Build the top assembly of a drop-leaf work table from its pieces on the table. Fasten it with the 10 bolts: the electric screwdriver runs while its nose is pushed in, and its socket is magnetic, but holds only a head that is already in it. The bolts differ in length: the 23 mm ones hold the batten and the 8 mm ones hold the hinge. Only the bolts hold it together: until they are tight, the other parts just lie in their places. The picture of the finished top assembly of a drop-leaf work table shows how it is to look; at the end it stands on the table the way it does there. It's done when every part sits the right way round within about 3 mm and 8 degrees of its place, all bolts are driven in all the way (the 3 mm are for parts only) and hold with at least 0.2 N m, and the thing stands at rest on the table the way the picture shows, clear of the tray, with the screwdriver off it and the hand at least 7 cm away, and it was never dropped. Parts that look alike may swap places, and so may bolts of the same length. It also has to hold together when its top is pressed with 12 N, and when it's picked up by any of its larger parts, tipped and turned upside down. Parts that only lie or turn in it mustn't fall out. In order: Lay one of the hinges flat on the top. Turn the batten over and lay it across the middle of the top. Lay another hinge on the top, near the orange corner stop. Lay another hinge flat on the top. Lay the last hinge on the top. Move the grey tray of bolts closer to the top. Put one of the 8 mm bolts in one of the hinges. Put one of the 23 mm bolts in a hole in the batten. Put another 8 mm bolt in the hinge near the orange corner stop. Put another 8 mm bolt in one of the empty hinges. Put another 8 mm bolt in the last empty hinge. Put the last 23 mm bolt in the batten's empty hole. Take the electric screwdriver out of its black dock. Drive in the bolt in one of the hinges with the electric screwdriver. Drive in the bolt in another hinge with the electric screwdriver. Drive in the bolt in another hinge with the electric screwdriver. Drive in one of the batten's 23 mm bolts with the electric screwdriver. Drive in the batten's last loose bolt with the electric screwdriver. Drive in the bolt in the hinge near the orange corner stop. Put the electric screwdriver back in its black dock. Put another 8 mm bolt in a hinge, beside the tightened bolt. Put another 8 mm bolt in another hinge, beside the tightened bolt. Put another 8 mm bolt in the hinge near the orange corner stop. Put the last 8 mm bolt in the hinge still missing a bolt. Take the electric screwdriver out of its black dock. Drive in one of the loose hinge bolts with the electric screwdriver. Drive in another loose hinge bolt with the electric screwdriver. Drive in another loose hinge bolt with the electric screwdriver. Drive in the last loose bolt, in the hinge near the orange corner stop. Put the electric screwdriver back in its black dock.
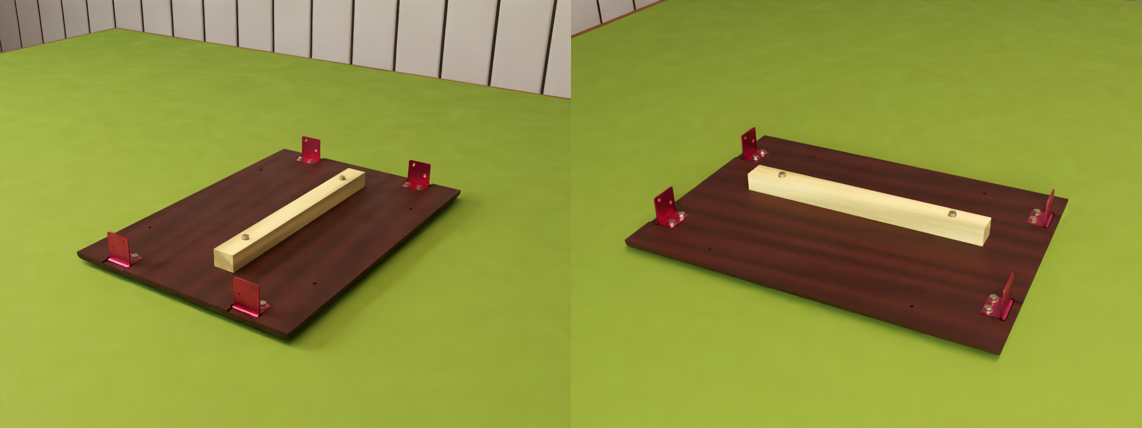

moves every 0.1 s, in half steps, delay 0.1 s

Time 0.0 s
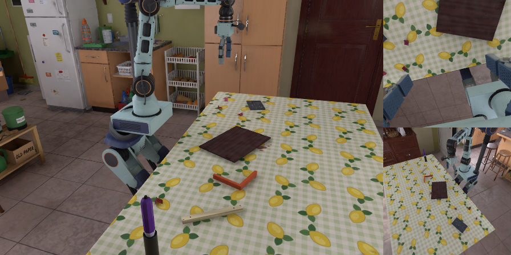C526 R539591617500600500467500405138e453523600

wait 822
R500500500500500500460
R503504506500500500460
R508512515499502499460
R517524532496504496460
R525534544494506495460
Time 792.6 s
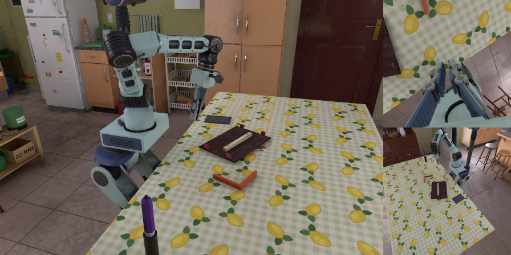C526 R501623523476595482449472419010e442551493

R523514608491500483500
R522516607491500481500
R520514605491502481500e542456576
R520512605491502478500
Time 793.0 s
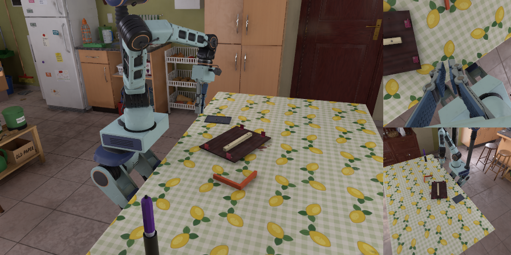C526 R507626549488595472445470422010e453540507

R522514604489500476500
R520516602489500476500e518456614
R518514590493500478500
R515514573493500480500
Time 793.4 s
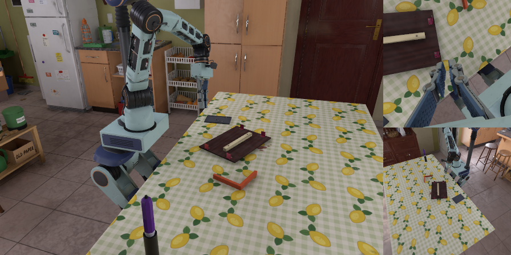C526 R511630571504593462440472425010e460530530

R513512563495500482500e494480589
R513510563495500482500e515494560
R513512560495500482500e551510533
R514514562494500483500e578524525
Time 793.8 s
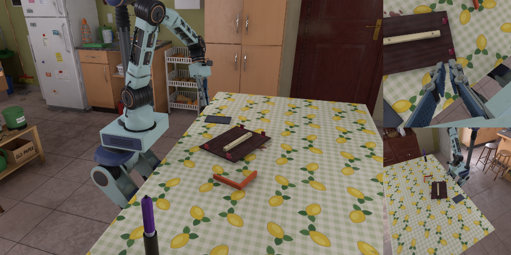C526 R514632585516589457436476427010e461526549

R514514567492500482500e592536530
R516516577492500479500e590542555
R517518586490502475500
R518522595489502474500e568550606
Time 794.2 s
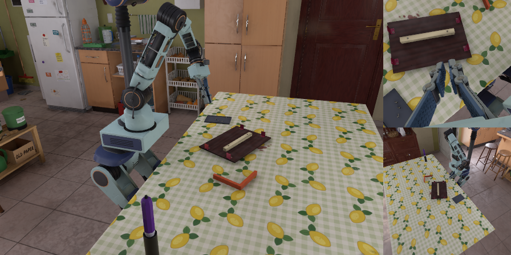C526 R517635598526583452433480429010e480533558

R519526604489500471500
R520528605489500471500e547570624
R517528600490500472500e517564624
R518532598490498475500e483554628
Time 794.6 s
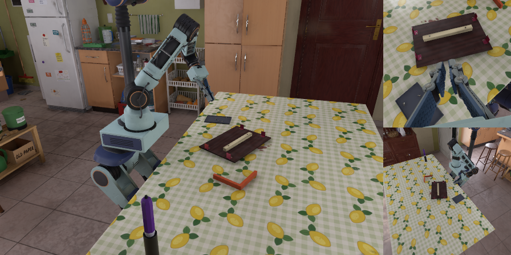C526 R522641622543570442427488432010e494546583

R518534598490498475500e459550628
R520538597492498476500e452560621
R519542588492498479500e455568605
R516548571495498482500e463568585
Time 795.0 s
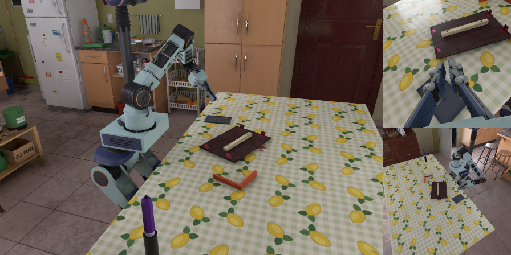C526 R526649643554556437426496433010e488560611

R511550548498498487500e472554561
R507540522500498494500
R503526506
R501512499
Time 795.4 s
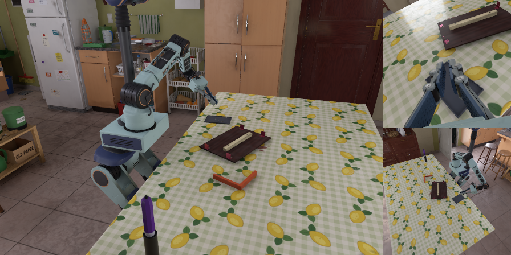C526 R528658652558549435425500434010e482573626

hold
hold
hold
hold
hold
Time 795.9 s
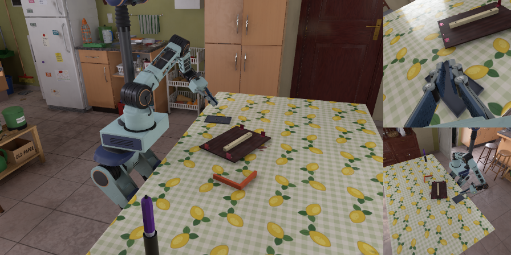C526 R528659652558550436426500433010e482573626

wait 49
R500502500
R501514499500502500500
R504528496500504500500
R505548494500506500500
R505564494500508500500
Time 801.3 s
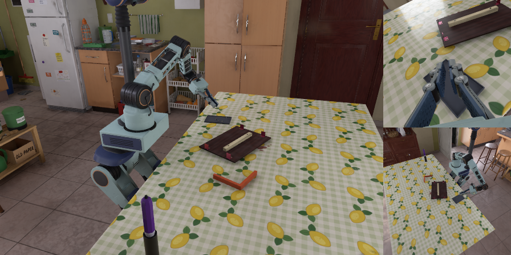C526 R528661652557550435425500434010e483575627

R503554497500506500500
R500534500
R499516501
hold
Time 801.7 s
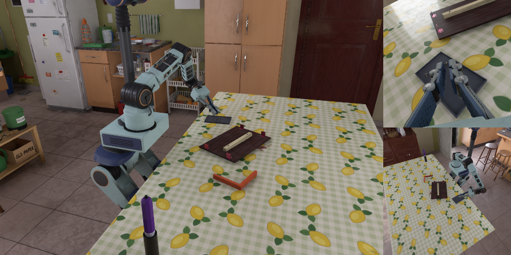C526 R529673651554550432422500437010e484584630

hold
hold
hold
hold
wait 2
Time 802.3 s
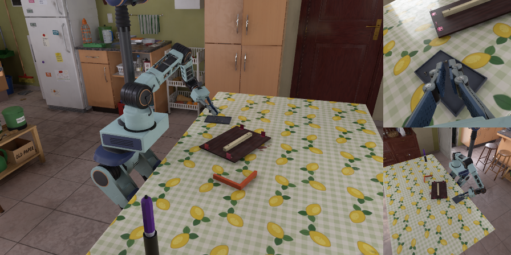C526 R529673651554550432422500437010e484584630

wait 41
R500502500
R500506500
R500512500
R500514500
R499516499
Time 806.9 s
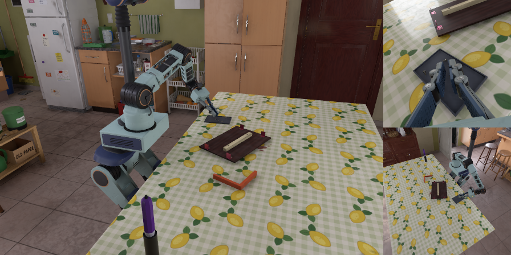C526 R529675651554550432422500437010e484585630

R499516499
R500514500
R500514500
R500514500
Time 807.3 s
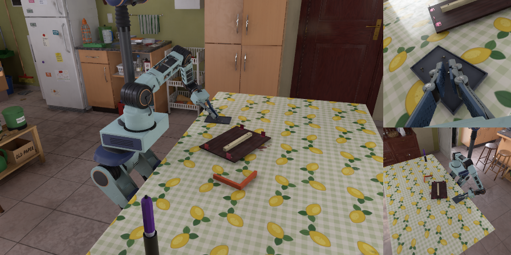C526 R529678651554550432422500437010e484587631

hold
hold
hold
hold
Re467490516
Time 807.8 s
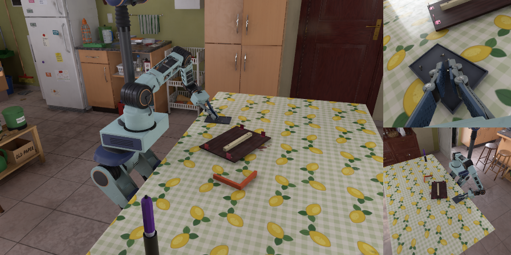C526 R529680651554550432422500437010e484588632

hold
hold
R501500499500500500490
hold
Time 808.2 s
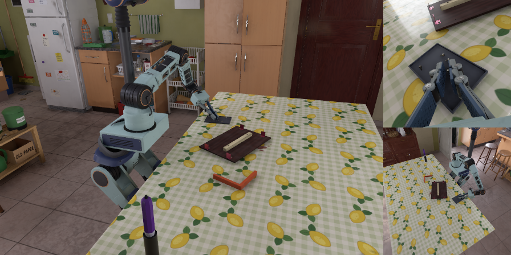C526 R529680651554550432422500437010e480587633

hold
hold
hold
hold
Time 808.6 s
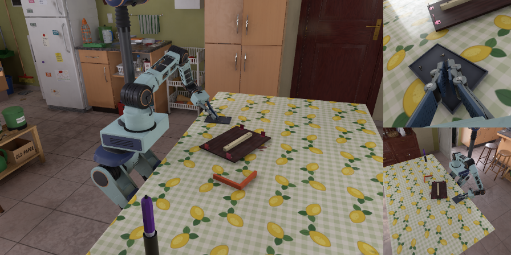C526 R529680651554550432422500437006e480587633

hold
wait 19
R500496500
R500486500
R504472496504502501500
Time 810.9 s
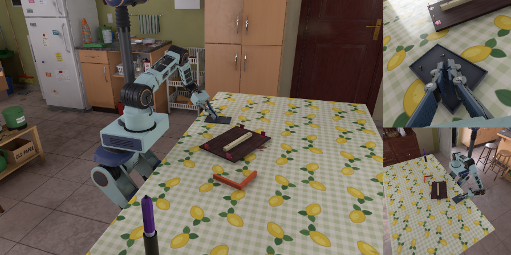C526 R529679651554550432422500437006e480587633

R513458482516506504500
R527450468526512507500
R540454450536516511500
R551462438543522515500
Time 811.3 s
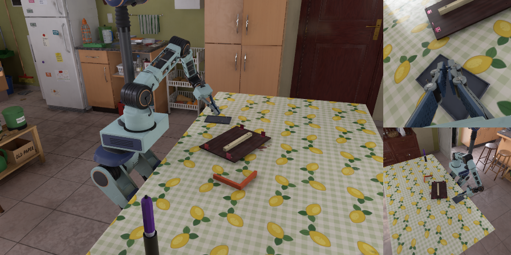C526 R533670646549561437419506442006e482574626

R554470433547528516500
R555476431547532516500
R552482434545536516500
R552486437542538514500e535464397
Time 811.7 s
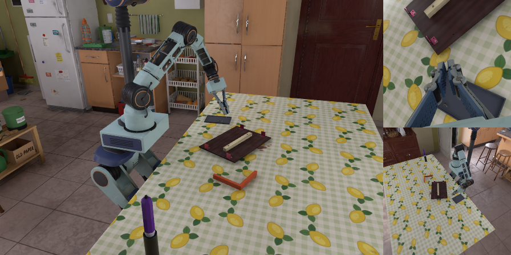C526 R545664631529584455407513465006e490555602

R554490435540542512500
R555492431539546511500
R554494433536548508500
R554496433533548506500
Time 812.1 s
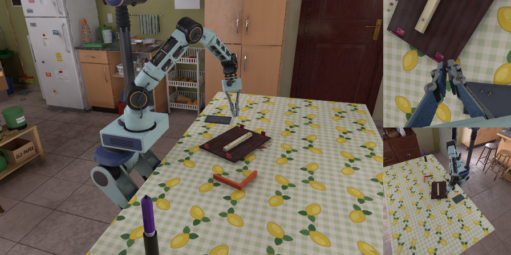C526 R556662617510597476401511501006e497549581

R555500431530550503500
R558504428527550500500
R559510427525548496500
R560514425522546493500
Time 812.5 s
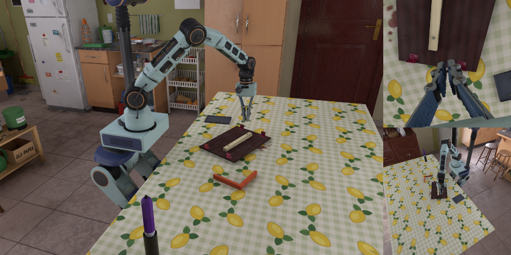C526 R568662601503600496408505539006e500548566

R560522425521544495500e519516441
R558534434518538495500
R548546457513526495500
R532548480508516497500
